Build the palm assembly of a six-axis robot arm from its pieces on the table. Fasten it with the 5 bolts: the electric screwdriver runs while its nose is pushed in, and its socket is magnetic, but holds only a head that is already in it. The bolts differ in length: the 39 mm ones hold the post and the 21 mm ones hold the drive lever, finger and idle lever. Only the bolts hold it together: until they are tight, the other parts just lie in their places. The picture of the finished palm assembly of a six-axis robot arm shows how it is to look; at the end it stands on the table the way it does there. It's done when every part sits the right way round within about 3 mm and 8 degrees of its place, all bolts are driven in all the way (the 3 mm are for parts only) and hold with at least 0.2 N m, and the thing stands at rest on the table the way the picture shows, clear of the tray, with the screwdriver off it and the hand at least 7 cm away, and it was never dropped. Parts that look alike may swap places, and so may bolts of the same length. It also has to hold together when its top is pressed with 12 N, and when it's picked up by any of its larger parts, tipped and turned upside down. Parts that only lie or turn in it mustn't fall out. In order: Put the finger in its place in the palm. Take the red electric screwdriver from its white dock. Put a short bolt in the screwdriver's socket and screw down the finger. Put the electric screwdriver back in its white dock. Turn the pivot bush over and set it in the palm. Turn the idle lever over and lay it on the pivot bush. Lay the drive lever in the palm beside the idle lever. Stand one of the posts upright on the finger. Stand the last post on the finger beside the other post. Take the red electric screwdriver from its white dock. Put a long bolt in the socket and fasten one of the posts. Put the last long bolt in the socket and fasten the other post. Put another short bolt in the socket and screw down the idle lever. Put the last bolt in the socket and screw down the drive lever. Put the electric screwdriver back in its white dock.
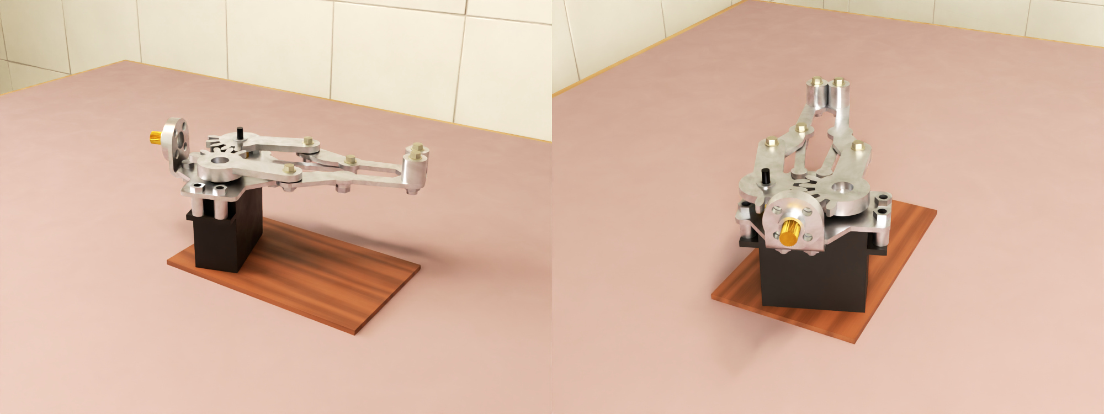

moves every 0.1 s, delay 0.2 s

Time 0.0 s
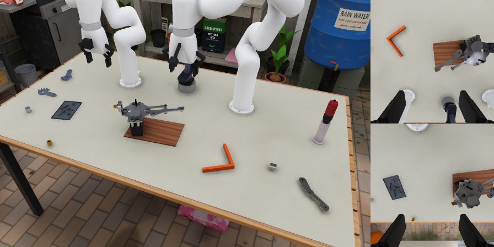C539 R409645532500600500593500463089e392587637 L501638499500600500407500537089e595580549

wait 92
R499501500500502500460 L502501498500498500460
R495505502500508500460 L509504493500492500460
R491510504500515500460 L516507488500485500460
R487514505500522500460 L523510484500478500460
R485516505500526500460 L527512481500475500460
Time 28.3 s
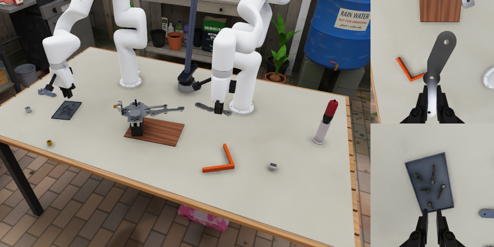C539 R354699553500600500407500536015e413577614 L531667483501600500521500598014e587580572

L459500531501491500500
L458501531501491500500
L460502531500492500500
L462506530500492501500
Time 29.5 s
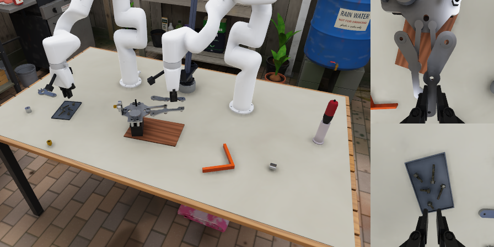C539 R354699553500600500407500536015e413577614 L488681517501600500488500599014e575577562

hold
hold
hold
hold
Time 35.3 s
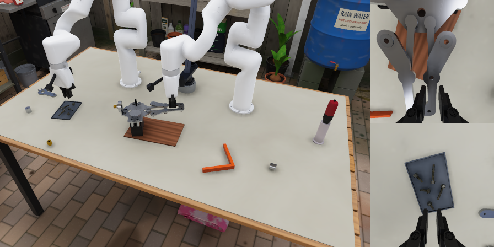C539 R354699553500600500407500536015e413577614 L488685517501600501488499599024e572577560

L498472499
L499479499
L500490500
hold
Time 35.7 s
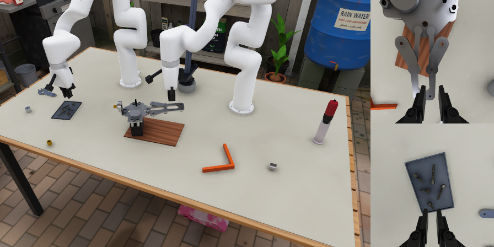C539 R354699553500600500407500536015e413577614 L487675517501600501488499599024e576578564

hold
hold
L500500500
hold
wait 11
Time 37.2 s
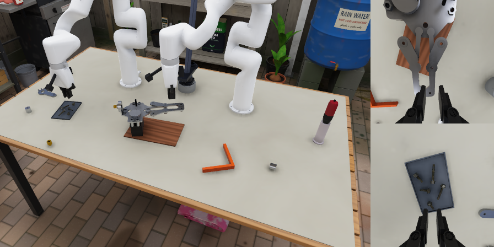C539 R354699553500600500407500536015e413577614 L487674517501600501488499599024e576578564

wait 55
L502499498500501500540
L511495491500506499540
L521491482501512499540
L530488474502518498540
L535488469502522498535
L537487467502523498500
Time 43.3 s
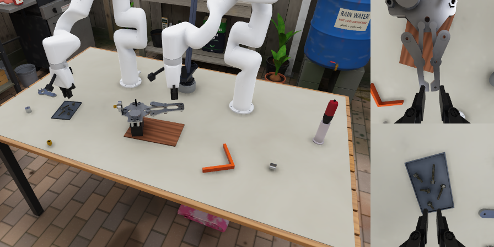C539 R354699553500600500407500536015e413577614 L493672512502600502501498600035e579578566

L538487466503523497500
L539485464503524497500
L540484462503525497500
L538484465503524498500
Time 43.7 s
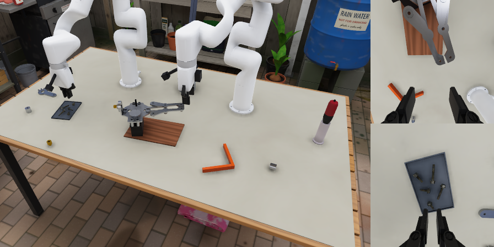C539 R354699553500600500407500536015e413577614 L510666497506600504536494593065e581578566

L538484467503524498500
L539487472503524497500
L542490478504523497500
L547495483504523498500
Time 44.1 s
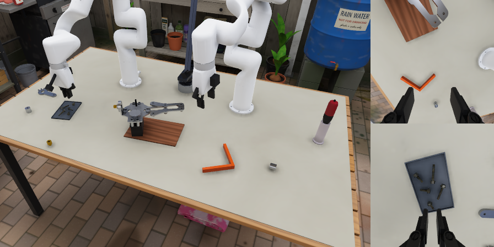C539 R354699553500600500407500536015e413577614 L527659482510599505567489574065e582578564

L549498487504523499500
L552500489505524498500
L553500489505525498500
L550500489505524499500
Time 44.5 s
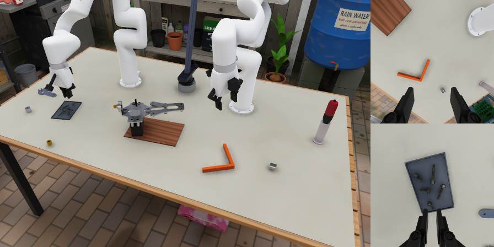C539 R354699553500600500407500536015e413577614 L548657475515599507588483545065e585579566

L551500489506523499500
L548499489505522499500e506500497
L547500489505523498500
L546499489506523499500
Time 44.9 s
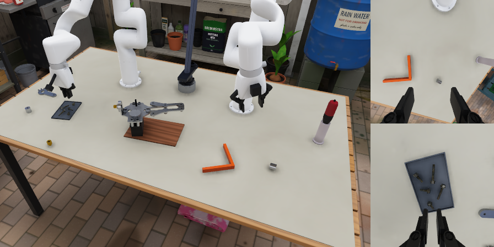C539 R354699553500600500407500536015e413577614 L570657471519598509598480509065e587579566

L546499491506522499500
L548500498506522499500
L549501505507523499500
L549501512507523499500
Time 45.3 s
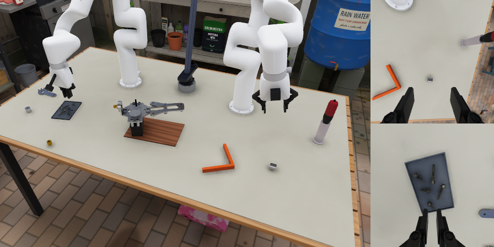C539 R354699553500600500407500536015e413577614 L591657467523597511595480474065e588579565

L549500516507523500500
L547500517507522500500
L548500519508521499500e511506514
L549499518508521500500
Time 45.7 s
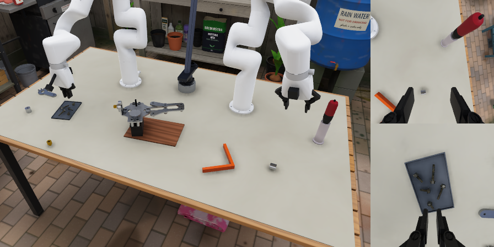C539 R354699553500600500407500536015e413577614 L613657472528595512579485441065e592581571

L551499518508522500500
L549500518508522500500
L542501516508520500500
L530500511506514499500
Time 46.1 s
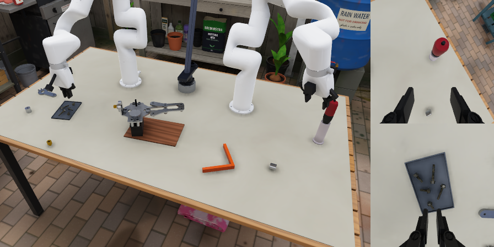C539 R354699553500600500407500536015e413577614 L635657480531594514556494417065e596583576

L514499504502507499500
L504499501
hold
L499500499
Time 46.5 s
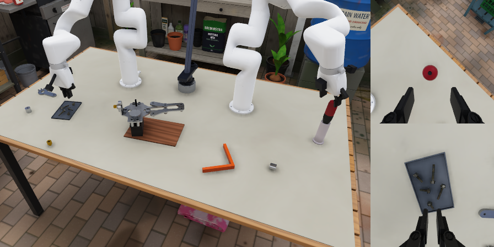C539 R354699553500600500407500536015e413577614 L646657485534593515540500408065e597584577

hold
L500500500
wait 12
L501502501
L504508503
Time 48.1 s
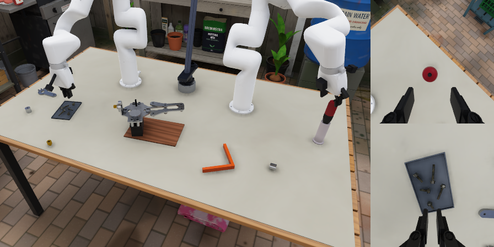C539 R354699553500600500407500536015e413577614 L646657485534593515540499408065e597584577

L508514506
L511520507
L512524508
L511524507500501500500
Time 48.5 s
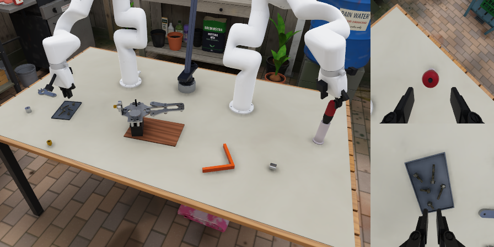C539 R354699553500600500407500536015e413577614 L649663487534593515540500409065e597584577

L509522505e503500497
L507518503
L505514502
L503507501
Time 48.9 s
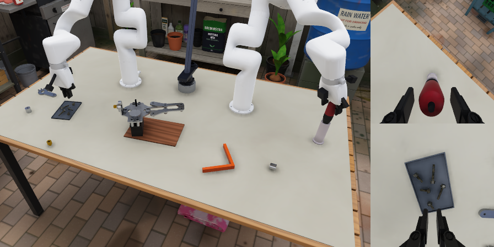C539 R354699553500600500407500536015e413577614 L653672489534593515540500408065e597584575

hold
hold
L500500500
hold
hold
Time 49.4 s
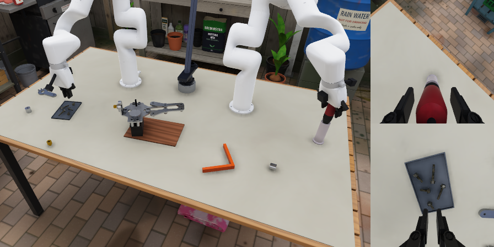C539 R354699553500600500407500536015e413577614 L654674489534593515540500408065e597584575

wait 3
L500500500500500500460
L500500500500500500460
L500500500500500500460
L500500500500500500460
L500500500500500500460
L500500500500500500460
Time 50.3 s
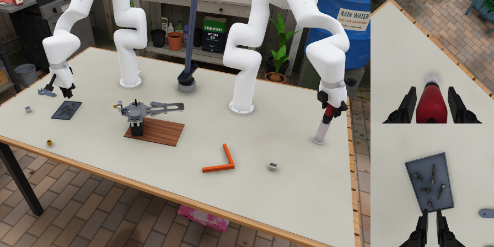C539 R354699553500600500407500536015e413577614 L654674489534593515540500408048e597584575

L500500499500500500463
hold
hold
hold
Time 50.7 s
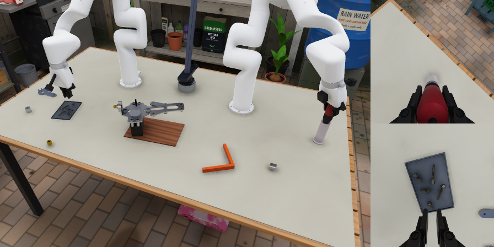C539 R354699553500600500407500536015e413577614 L654674489534593515540500408037e597583575

hold
hold
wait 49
R500500501501498500500
R501501503505493499500
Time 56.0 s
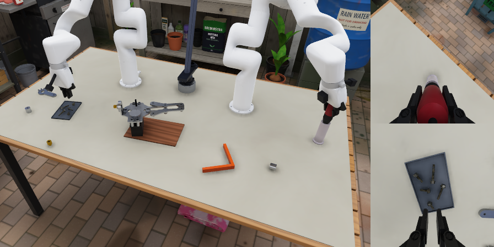C539 R354699553500600500407500536015e413577614 L654674489534593515540500408037e597583575

R503503505509488499500
R504504507513483498500
R503504509516480497500
R503503509517479498500
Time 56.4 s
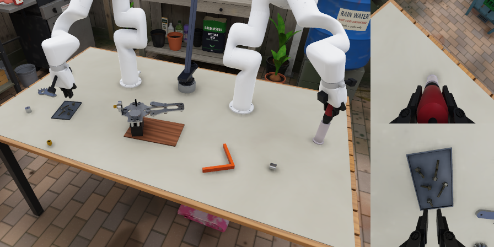C539 R355701555501599513402498520015e413578609 L654674489534593515540500408037e597583575

R503504509515481498500
R501503505510488499500
R501501502505494499500
hold
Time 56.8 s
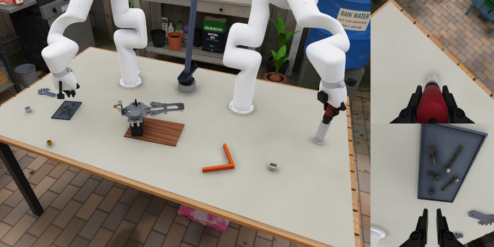C539 R356702558498595532400500493015e413578601 L654674489534593515540500408037e597583575

hold
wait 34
R500501500500500500497
R500505501500499500507
R500510502
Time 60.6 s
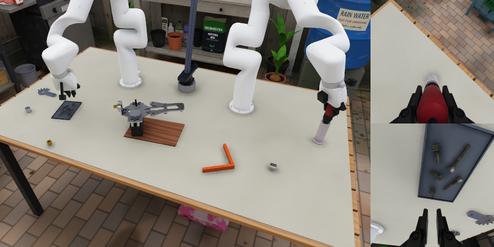C539 R356702558498594534400501492015e413579600 L654674489534593515540500408037e597583575

R500516501
R499520500
R500518500
R500514500
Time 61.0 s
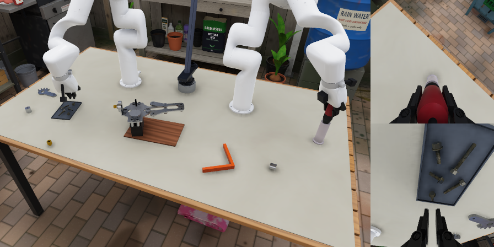C539 R356707559498594534400501491012e413580594 L654674489534593515540500408037e597583575

R500509500
R500506501
R499503499
hold
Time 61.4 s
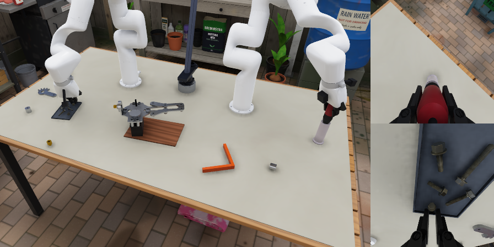C539 R356713559498594534400501491012e412581590 L654674489534593515540500408037e597583575

R500501500
R500501500
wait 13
R500501500500500500494
R500501500500500500494
R500501500500500500494
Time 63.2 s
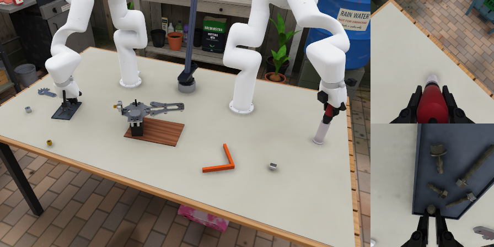C539 R356713559497594534400501491012e412581590 L654674489534593515540500408037e597583575

R500501500501500500494
hold
R501501500500500500500
hold
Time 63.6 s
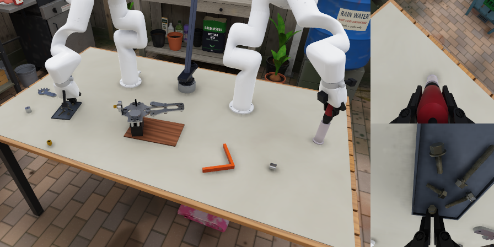C539 R356713559497594534400501491005e412582589 L654674489534593515540500408037e597583575

R500501501
hold
hold
hold
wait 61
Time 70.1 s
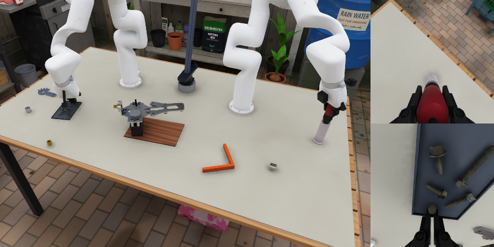C539 R356713559497594534400500491005e412582590 L654674489534593515540500408037e597583575

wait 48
R500499501 L500498500
R500493501 L500489500
R500485500 L500478500
R503478498500498498500 L500467499
R509475498499495495500 L500462499
R519477495498491490500 L500459499
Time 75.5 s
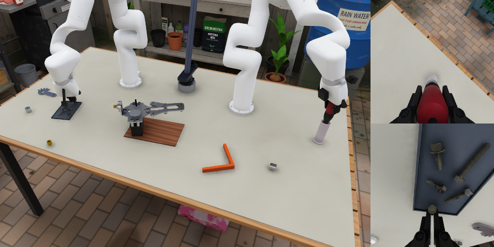C539 R356709559497594534400501491005e413580596 L654669490534593514540500408037e597585578

R527483492497487484500 L499461500
R531485489497483481500 L500463499
R531485490496483480500 L500469500e501501501
R532485489496483479500 L498476501
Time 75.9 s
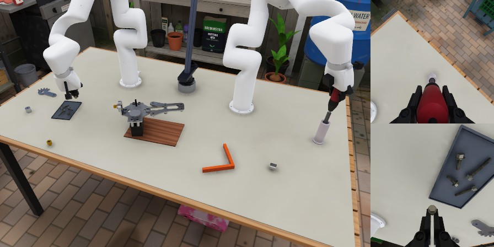C539 R365700556509595530405517474005e414578605 L653652489534593514539499408037e596585580

R532485490495483479500 L492482502501502500500
R532485490493483480500 L480488504501507502500
R532485489491483480500 L466490506501511503500
R532486487490484481500 L456493509501513504500
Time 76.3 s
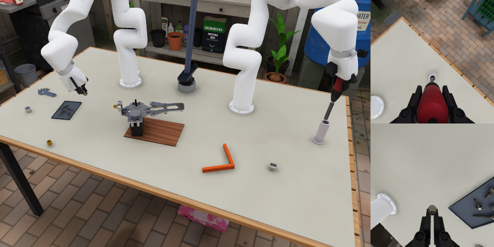C539 R379693552529591529424540449005e414578607 L651643490534593514537500407037e597587584

R532485486489484481500 L450494510501514504500
R532484489488484480500 L448494511501514505500
R531485491488485481500 L447494511502515505500
R531484491487486481500 L447493512502515505500e512515513
